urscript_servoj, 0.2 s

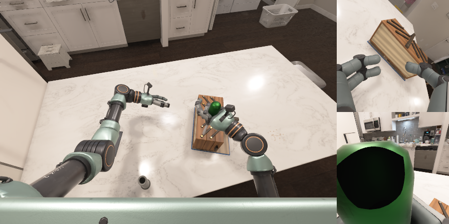R joints -21 11 128 77 -37 29, 476 -116 338, 76 65 -1, 65 -76 0, 0, tips 0 6 136, 12 -30 59, -12 -31 60. L joints 32 -2 51 67 -83 34, 589 2 174, 5 -93 -37, -77 -28 58, 40, tips 0 29 130, 12 -28 131, -12 -28 131. Torso joints 796. Base. Head 0 56. Camera 124 -1 785, 56 0 -83, 0 -100 0
servoj([-0.3621, 0.1951, 2.2317, 1.3379, -0.6462, 0.5087]) # right
rq_move(255) # right
set_thumb([0.000, 0.006, 0.136]) # right
set_index([0.012, -0.030, 0.059]) # right
set_middle([-0.012, -0.031, 0.060]) # right
servoj([0.5585, -0.0345, 0.8931, 1.1678, -1.4520, 0.5917]) # left
rq_move(174) # left
set_thumb([0.000, 0.029, 0.130]) # left
set_index([0.012, -0.028, 0.131]) # left
set_middle([-0.012, -0.028, 0.131]) # left
set_torso([0.796])
set_base([0.000, 0.000, 0.0000])
set_head([0.0010, 0.9769])

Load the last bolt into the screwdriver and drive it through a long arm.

servoj([-0.3672, 0.1806, 2.1997, 1.3663, -0.6490, 0.4597]) # right
set_thumb([0.000, 0.015, 0.132]) # right
set_index([0.008, 0.012, 0.021]) # right
set_middle([-0.008, 0.011, 0.020]) # right
servoj([0.5566, -0.0355, 0.8974, 1.1677, -1.4526, 0.5938]) # left
rq_move(173) # left
set_base([0.000, 0.000, -0.0002])
set_head([0.0010, 0.9786])
